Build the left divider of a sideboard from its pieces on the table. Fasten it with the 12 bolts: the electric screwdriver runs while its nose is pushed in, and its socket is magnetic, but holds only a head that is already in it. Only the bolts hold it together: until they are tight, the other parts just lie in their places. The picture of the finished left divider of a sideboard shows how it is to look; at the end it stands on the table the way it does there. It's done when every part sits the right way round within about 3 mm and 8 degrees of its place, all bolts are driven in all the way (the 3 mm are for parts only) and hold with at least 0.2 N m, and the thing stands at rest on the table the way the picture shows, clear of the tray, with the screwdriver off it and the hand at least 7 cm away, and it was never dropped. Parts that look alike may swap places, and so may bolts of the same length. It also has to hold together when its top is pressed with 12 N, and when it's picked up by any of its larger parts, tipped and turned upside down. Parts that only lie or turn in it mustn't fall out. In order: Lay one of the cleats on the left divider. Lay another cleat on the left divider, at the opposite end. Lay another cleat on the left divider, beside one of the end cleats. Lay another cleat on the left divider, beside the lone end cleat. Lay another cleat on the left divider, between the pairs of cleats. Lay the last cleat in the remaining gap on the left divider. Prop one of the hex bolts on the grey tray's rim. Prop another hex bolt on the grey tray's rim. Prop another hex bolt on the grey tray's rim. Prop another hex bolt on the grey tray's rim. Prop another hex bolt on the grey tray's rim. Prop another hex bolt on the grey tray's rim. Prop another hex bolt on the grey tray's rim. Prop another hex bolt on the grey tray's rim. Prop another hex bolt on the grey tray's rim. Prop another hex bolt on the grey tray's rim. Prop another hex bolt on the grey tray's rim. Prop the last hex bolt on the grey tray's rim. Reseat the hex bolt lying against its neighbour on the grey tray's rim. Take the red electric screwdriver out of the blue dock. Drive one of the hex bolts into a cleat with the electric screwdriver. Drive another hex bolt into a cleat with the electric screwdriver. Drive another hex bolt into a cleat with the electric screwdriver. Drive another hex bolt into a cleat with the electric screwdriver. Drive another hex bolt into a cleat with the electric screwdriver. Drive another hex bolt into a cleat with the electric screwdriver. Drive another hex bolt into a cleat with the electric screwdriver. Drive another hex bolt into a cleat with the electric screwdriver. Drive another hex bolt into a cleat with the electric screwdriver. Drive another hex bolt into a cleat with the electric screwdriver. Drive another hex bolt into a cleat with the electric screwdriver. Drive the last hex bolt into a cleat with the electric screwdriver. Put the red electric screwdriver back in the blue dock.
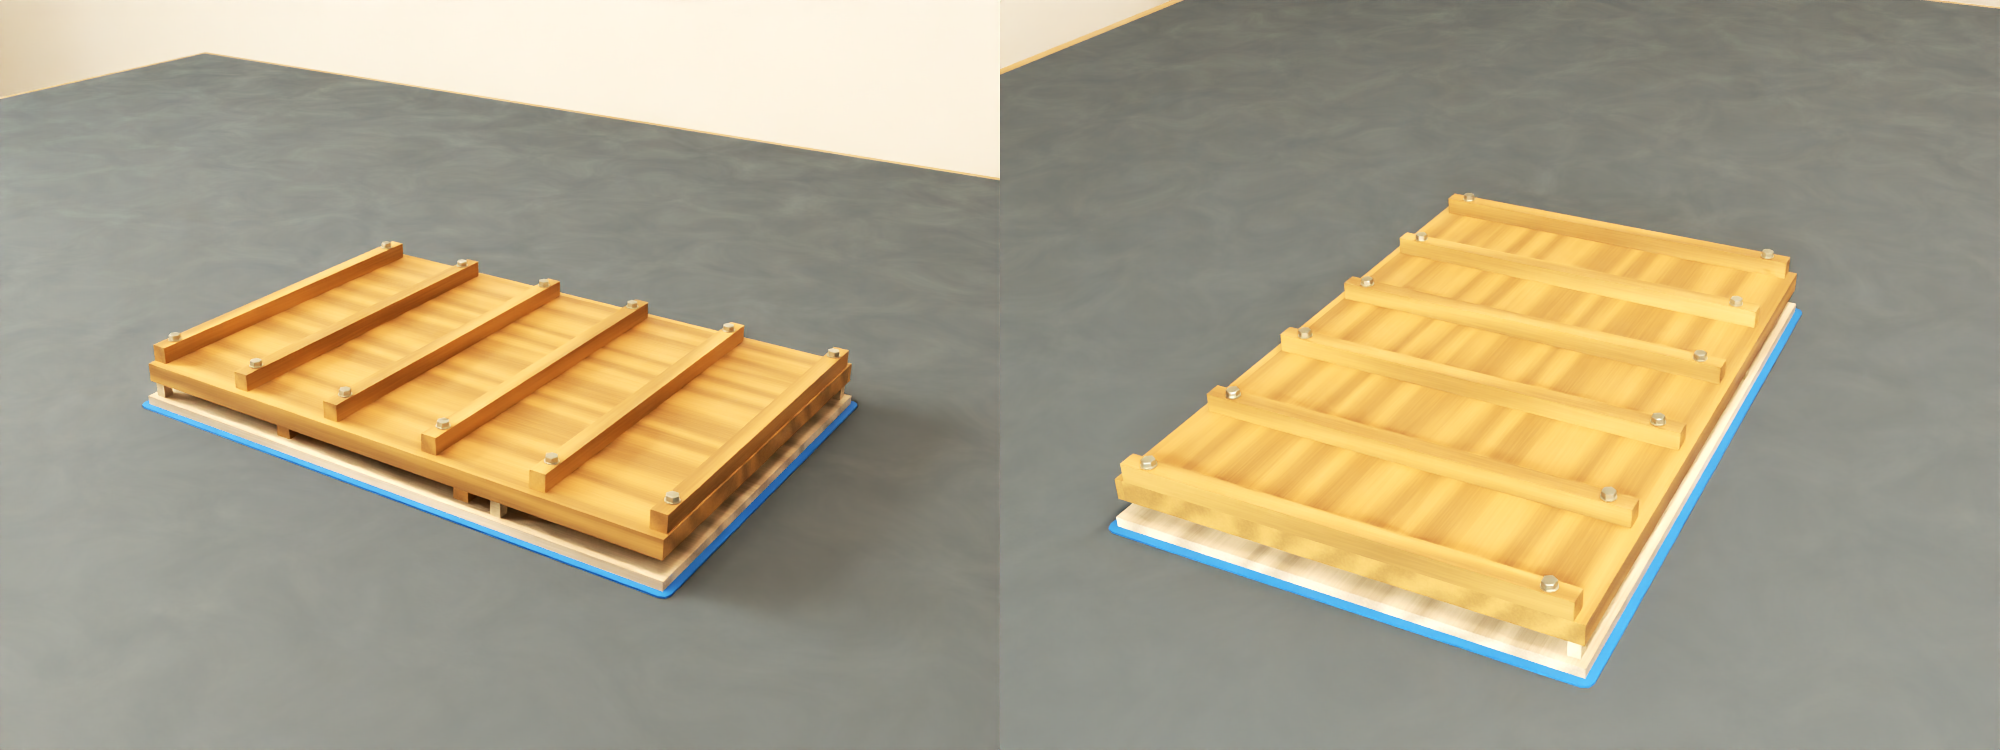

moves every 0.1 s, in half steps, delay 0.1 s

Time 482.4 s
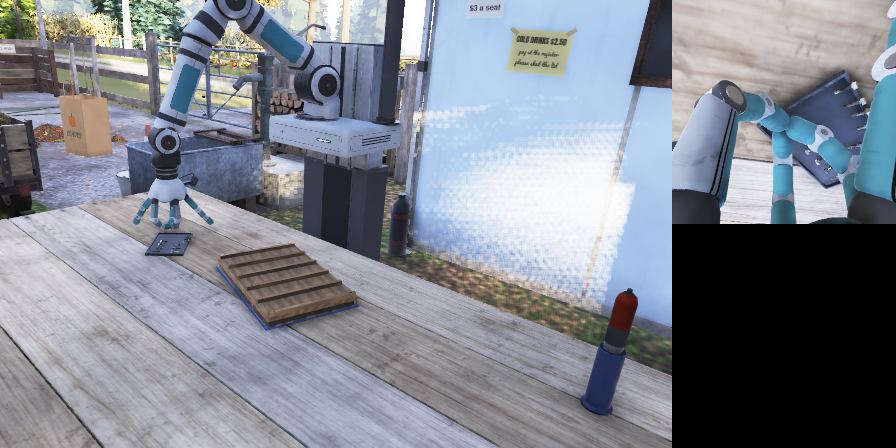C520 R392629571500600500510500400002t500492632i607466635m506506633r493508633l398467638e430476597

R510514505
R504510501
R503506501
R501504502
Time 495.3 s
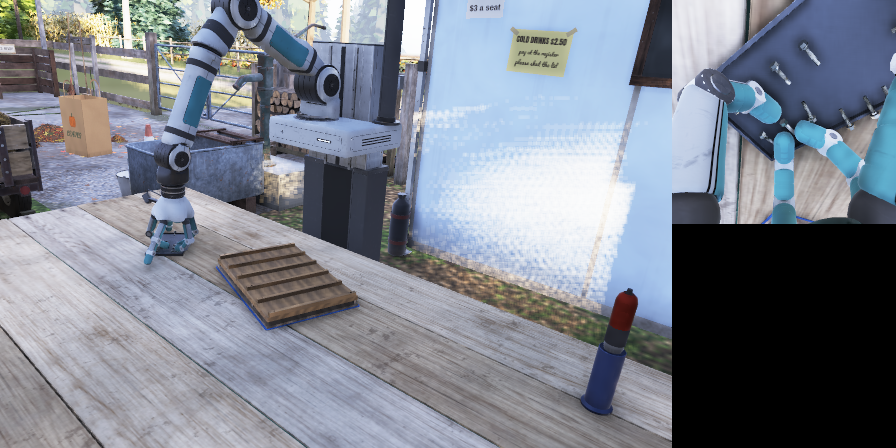C520 R401633545495600500599505509019t500482632i612464629m510514633r490514632l387463629e438482582

hold
hold
hold
Rt500502500m498498500r501498500
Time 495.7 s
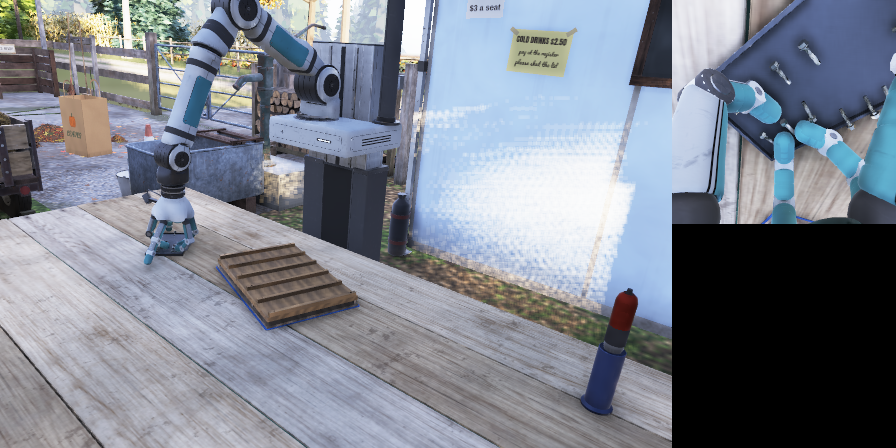C520 R401633545495600500599505509019t500482632i612464629m510514633r490514632l387463629e438482582

Rt500505500m497496500r503496500
hold
Rt500505500m497495499r503496500
Rt500505500m497495499r503496500
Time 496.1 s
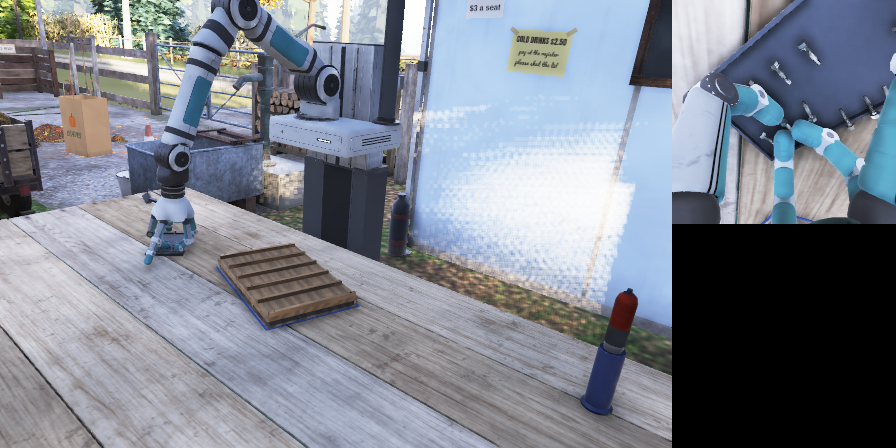C520 R401633545495600500599505509012t500486633i612464629m508511633r492511633l387463629e438482582

Rt500505500m497496500r503496500
Rt500505500m499500500r502498500
Rt500501498i499500501m498500498r501499498l501500501
Ri496501504m498499498l505502505
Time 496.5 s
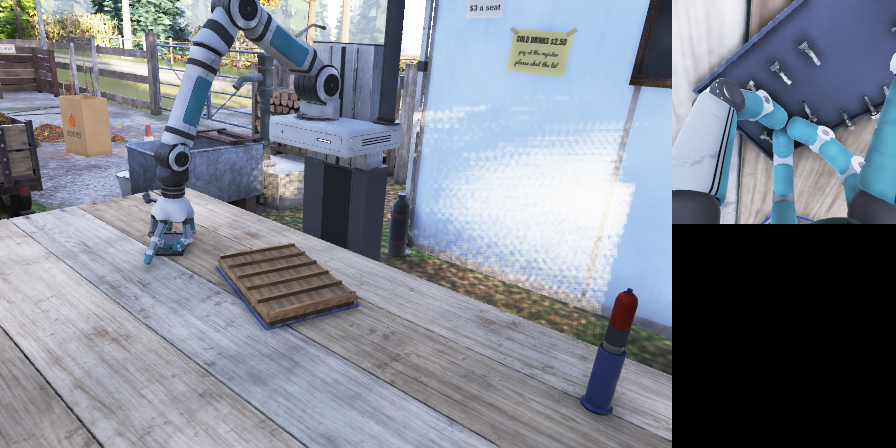C520 R401633545495600499599505509004t500491633i612464629m507508634r493508634l387463629e438482582

Rt500502498i495502504m497497498r503498498l506502505
Ri494502505
Ri495502504l503501503
Ri495502504l505501504
